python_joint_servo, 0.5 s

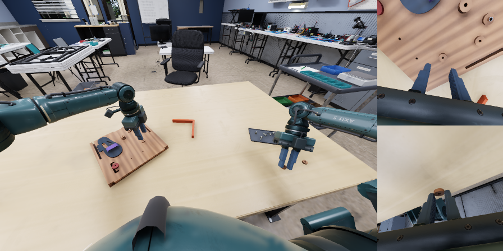R joints 87 83 -105 94 -67 99 37, 285 -433 58, -51 31 -80, -47 -88 -4, 19. L joints 91 23 -101 73 97 -78 123, 552 106 78, 0 -7 -100, 96 -26 1, 37. Torso joints 316. Base. Head -12 42. Camera 111 -18 491, 73 -16 -67, -21 -98 0
right.servo_j([1.513, 1.446, -1.840, 1.637, -1.175, 1.726, 0.644])
right.gripper.move(0.019)
left.servo_j([1.596, 0.400, -1.764, 1.266, 1.698, -1.356, 2.151])
left.gripper.move(0.037)
torso.move(0.316)
base.move(0.000, 0.000, 0.000)
head.move(-0.211, 0.729)

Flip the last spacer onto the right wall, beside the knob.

right.servo_j([1.493, 1.283, -1.799, 1.546, -0.788, 1.766, 0.338])
right.gripper.move(0.000)
left.servo_j([1.553, 0.570, -1.588, 1.480, 1.887, -1.260, 2.138])
left.gripper.move(0.034)
torso.move(0.322)
